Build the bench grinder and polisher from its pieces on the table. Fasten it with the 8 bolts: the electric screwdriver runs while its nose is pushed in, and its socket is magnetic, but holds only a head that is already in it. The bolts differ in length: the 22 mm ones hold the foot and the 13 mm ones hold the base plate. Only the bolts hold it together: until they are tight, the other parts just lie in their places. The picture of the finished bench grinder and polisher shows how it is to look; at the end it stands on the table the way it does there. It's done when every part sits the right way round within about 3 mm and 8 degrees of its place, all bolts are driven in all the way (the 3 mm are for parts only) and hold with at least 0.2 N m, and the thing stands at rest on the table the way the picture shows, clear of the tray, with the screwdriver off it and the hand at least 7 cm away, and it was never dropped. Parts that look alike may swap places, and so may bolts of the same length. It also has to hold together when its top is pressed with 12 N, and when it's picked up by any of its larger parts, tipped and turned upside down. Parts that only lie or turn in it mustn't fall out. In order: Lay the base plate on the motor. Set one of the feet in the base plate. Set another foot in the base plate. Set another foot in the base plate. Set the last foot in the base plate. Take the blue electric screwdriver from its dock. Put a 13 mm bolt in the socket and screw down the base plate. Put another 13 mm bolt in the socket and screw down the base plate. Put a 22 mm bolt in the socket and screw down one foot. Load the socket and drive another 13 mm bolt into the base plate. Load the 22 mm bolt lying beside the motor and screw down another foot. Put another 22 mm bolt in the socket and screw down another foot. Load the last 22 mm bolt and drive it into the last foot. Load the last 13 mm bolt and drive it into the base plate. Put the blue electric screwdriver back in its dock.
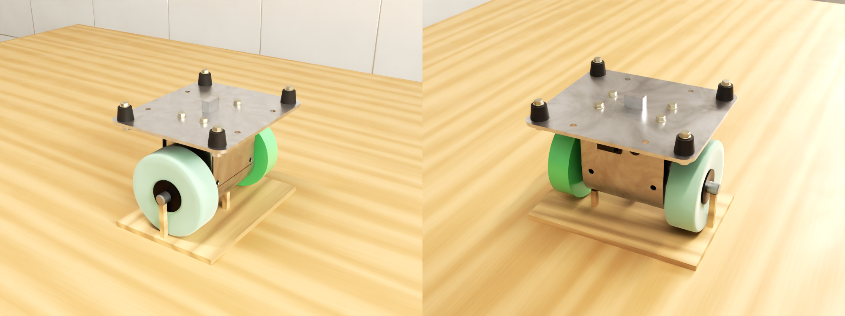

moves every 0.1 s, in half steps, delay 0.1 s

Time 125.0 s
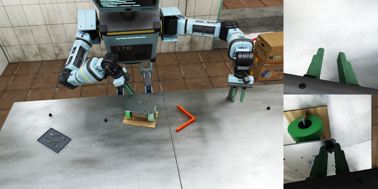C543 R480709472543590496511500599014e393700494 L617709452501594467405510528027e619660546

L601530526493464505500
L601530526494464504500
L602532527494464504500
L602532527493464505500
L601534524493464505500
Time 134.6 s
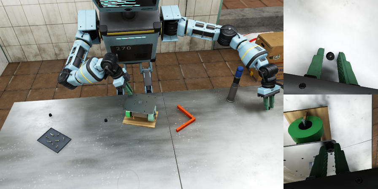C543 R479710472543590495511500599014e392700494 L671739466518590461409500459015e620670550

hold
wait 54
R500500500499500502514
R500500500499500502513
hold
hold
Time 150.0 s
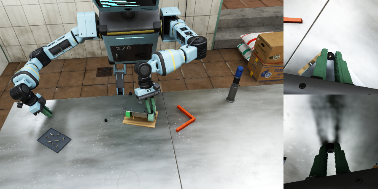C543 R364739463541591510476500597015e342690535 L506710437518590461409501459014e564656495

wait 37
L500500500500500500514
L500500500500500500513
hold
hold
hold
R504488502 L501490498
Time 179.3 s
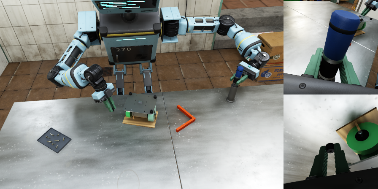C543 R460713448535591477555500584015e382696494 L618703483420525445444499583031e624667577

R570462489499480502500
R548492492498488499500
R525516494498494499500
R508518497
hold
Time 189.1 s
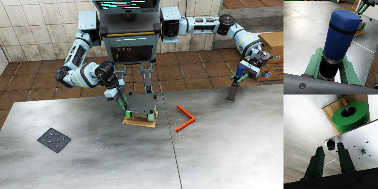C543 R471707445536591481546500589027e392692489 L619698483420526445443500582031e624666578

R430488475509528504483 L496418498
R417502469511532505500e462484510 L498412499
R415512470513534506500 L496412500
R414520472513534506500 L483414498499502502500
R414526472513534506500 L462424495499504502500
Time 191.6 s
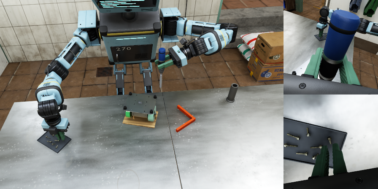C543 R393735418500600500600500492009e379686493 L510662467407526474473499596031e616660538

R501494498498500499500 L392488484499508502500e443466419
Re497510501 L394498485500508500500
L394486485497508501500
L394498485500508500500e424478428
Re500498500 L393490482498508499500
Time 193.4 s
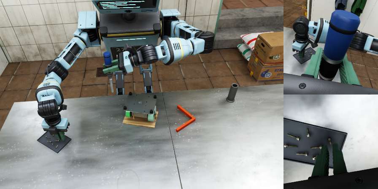C543 R393734417500600500600500492009e378687493 L451659458404525490490500600031e573650498

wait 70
R500504500
R500516500
R500526500500498500500
R500526500
R500518500
hold
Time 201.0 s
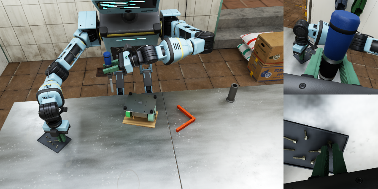C543 R393739417500600500600500493009e379689493 L451659458404525490490500600031e573650498

R500502500
R500500500500500500491
hold
hold
hold
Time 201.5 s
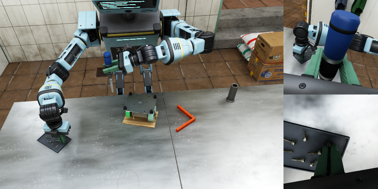C543 R393740417500600500600500493003e379689493 L451658458404525490490500600031e573650498

hold
hold
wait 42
R503486504501502498500
R506470505504504495500
R516458512511510490500
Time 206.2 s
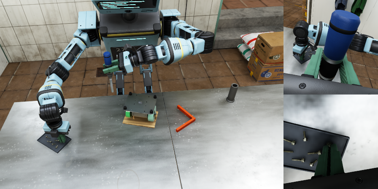C543 R393738418501600501600499492003e379688493 L451659458404525490490500600031e573650498

R526456519519516485500
R532458526522522482500
R538460532525524481500
R542466533526522479500
R545470535524522478500e498492499
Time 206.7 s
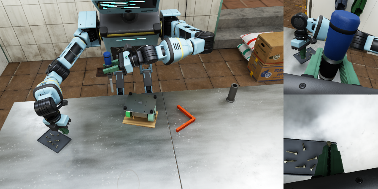C543 R400728423515598515596489476003e382685491 L451659458404525490490500600031e573650498

R547472536524522478500e488490503
R547474536523522480500e484492506
R549476537526524479500e480496508
R551478538526524479500e477500511
R551478538524522478500e475502515
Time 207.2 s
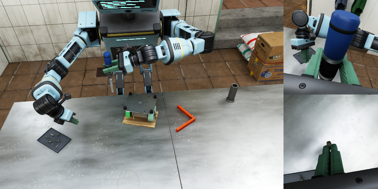C543 R412720433538587530586479453003e379683492 L451658458404525490490500600031e573650498

R551476538524522478500
R549478537524524478500
R550480535524524478500e477526520
R551478533524524478500
R552478534524522478500
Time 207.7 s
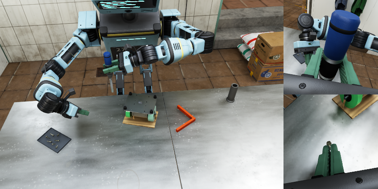C543 R427714444562568538567478429003e372688497 L451659458404525490490500600031e573650498

R551478533524522478500
R550478531524524478500
R551478529526524479500
R551478529526522479500
R550478526524522478500
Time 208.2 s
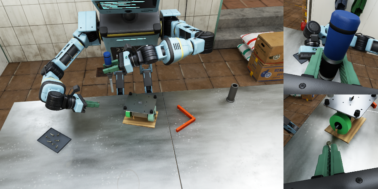C543 R439708451580549536548484414003e368695503 L451658458404525490490500600031e573650498

R550478524522524477500
R550478522521522479500
R549480519520520481500
R540486513516514485500
R531490508509508491500
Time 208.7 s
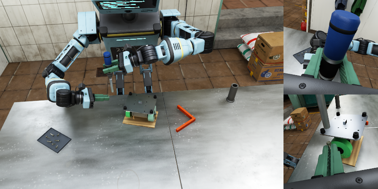C543 R453703458593526526528496404003e365703510 L451658458404525490490500600031e573650498

R520494505504504497500
hold
R500500500500500500500
hold
hold
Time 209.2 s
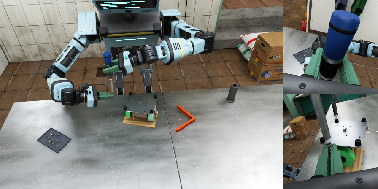C543 R457701459595521523524500403003e366705511 L451659458404525490490500600031e573650498

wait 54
L500500500
L500506500
L500508500
L500508500
L500506500
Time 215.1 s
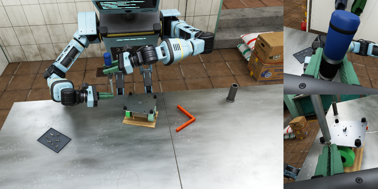C543 R457701459595521523524500403003e366705510 L451660458404525490490500600031e573651498

L502506501
L502508501
L500508500
L500510500
L500512500
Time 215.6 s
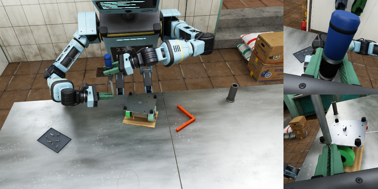C543 R457702459595522523524500403003e366705511 L451661458404525490490500599031e573652498

L500514500
hold
hold
hold
hold
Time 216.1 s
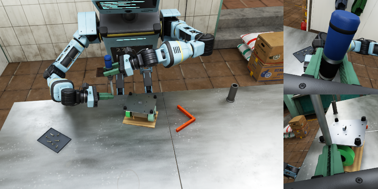C543 R457702459595522523524500403003e365705510 L451663458404525490490500599031e573653498

hold
hold
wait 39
R499496502501500498515
R499496502501500498511
hold
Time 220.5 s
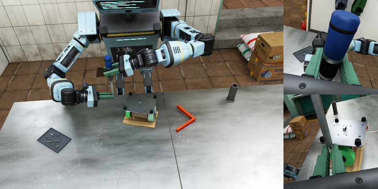C543 R457701459595521523524500403014e365705511 L451663458404525490490500600031e573653498

R500500500
R496506498499498502500 L504494500
R486510491495496506500 L516486503
R475512483489492513500 L535482501
R461518475486488520500 L554486495
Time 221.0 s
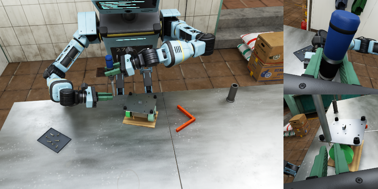C543 R454702457593526525527497404014e366703509 L454662458404525490490500599031e576653499

R451520468482484523500 L569494486e547510523
R445522462482484524500 L579498478500500500500
R442522463481484526500 L577506477
R444524464480482528500 L564514482
R444524464478482527500 L545524489
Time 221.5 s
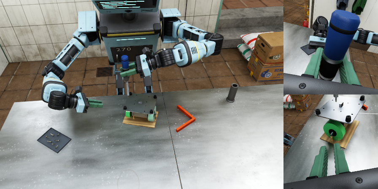C543 R441708449582548531541489409014e368696503 L472662454404525490490500599031e586657505

R443524461479482525500 L528534492
R443522461479484525500 L513540495
R443520461481484526500 L505534498
R441520461480484528500 L502524501
R441520461478482527500
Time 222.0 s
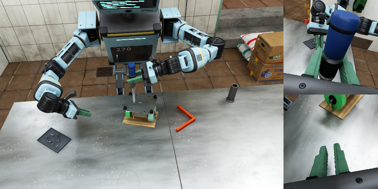C543 R426714438563571531558484420014e373687496 L478671453404525490490500599031e590664507

R441520461478482527500 L500502500
R442520459481482526500
R442520459481484526500
R441522456478484527500
R440522458478484527500
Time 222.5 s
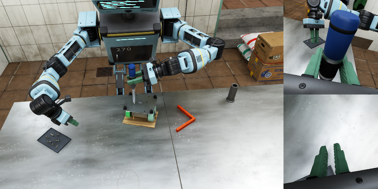C543 R409720426536590523575487435014e381677490 L478672453404525490490500599031e590665507

R440524458478482527500
R442526459479482525500
R444528460479484525500
R448532461479484525500
R455538465479484525500
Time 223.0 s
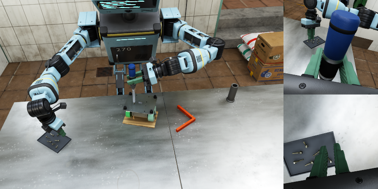C543 R393727415511599509586495450014e385674488 L478672453404525490490500599031e590665507

R466538473483486521500
R479534483489492513500
R491524491495496506500
R499514497
hold
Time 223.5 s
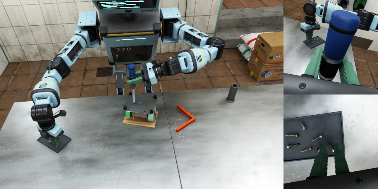C543 R388734411500600501590500456014e385677488 L478672453404525490490500599031e590665507

R500500500
hold
hold
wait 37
R500506500
R500520500500502500500 L499500502
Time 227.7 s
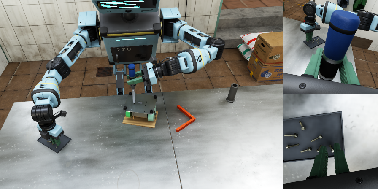C543 R388734411500600500590500456014e385677488 L478672453404525490490500599031e590665507

R500526500 L499504502
R500524500 L499508502
R500516500 L500506500
hold
hold
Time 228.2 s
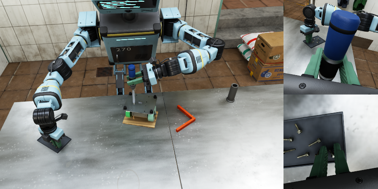C543 R388740411500600501590500456014e387680488 L477673453404525490490500599031e590666507

R500500500
R500500500499502502486
hold
R500500500500500500500
hold
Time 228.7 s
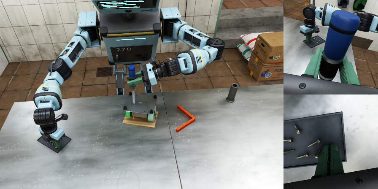C543 R388740411500600500589500455002e387680488 L477673453404525490490500599031e590666507

hold
hold
hold
hold
hold
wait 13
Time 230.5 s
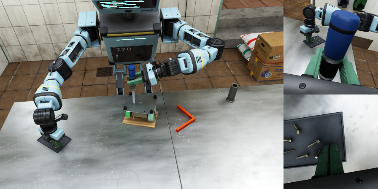C543 R388740411500600500589500455002e387680488 L477673453404525490490500599031e590666507

hold
hold
hold
hold
hold
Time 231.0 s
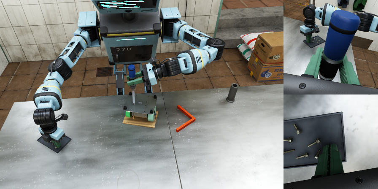C543 R388740411500600500589500455002e387680488 L477673453404525490490500599031e590666507

hold
hold
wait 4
L501500503
hold
L499502502
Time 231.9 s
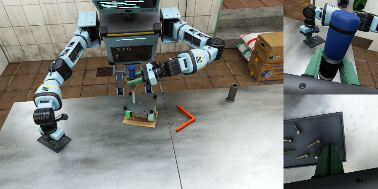C543 R388740411500600500589500455003e387680488 L477673453404525490490500599031e590666507

L499504502
hold
hold
hold
hold
hold
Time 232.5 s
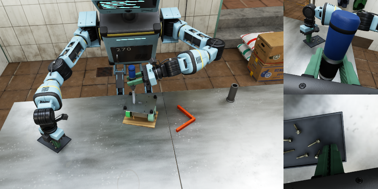C543 R388740411500600500589500455003e387680488 L477674453404525490490500599031e591666507

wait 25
R500496500498500499500
R502482501496498498500e480490506 L499502502
R502468501495494497500 L499506502
R508456502488484492500 L500508500
R513454506481476489500 L500508500
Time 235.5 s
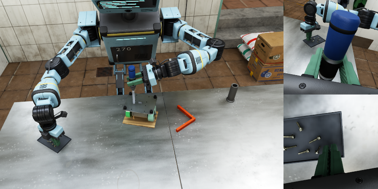C543 R389735411501600497591497458003e383678489 L477674453404525490490501599031e591666507

R517454510477474487500 L500510500
R523454513477472487500 L499512502
R530458517477472487500 L500512500
R533462520477472487500
R536468526476472486500e449502542
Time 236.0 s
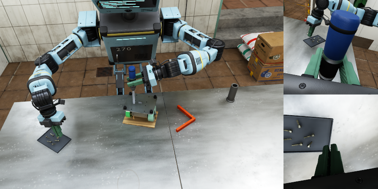C543 R396722415517596476597479488003e363679501 L477675453404525490490501599031e591667507

R538472527476472486500
R541476531477472487500
R543480532478472485500 L500510500
R543484532477472487500
R543488534477472487500 L498510499
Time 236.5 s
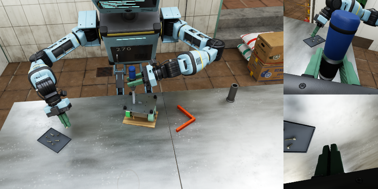C543 R407716423536586463593468518003e353681512 L477675453404525490490501599031e591667507

R543488534476472486500
R543490534476472486500
R544490537477472487500 L500510500
R544490537477472487500
R544490537476470486500
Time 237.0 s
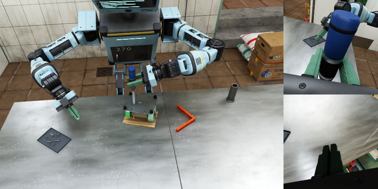C543 R419713433556571458580465549003e347684521 L477675453404525490490501599031e591668507

R544490537476470486500
R544488537477472487500e487504523 L497510501
R543488536477472487500
R544488537477472487500
R544490537476472486500 L500510500
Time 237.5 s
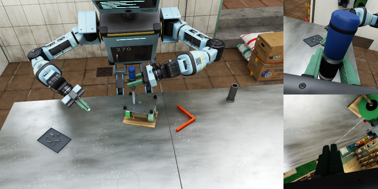C543 R429710443573556461562470573003e344685526 L477676453404525490490501599031e591668507

R545490535476472486500
R546488533477472487500
R547488531477472489500
R549488532475472488500
R549488532476472486500 L500510500
